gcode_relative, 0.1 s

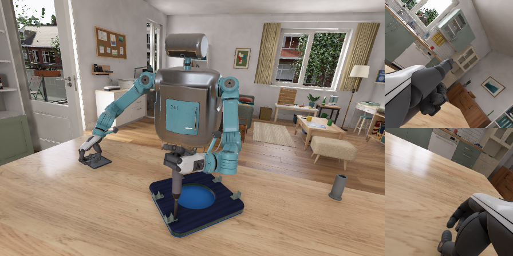R 494 -304 36, 13 23 -96, 91 -40 3, 0, tips 18 36 106, 18 59 108, 6 43 74. L 645 120 245, -1 -100 6, -100 0 -5, 0, tips 65 -95 80, 22 -33 65, 5 -30 62. Base. Camera 1108 356 497, -91 -27 -30, -31 95 7

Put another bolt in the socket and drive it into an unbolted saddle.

T1 G91 G1 X-13.3 Y-8.9 Z1.5 A-0.1 B0.2 C-8.2 S0.0
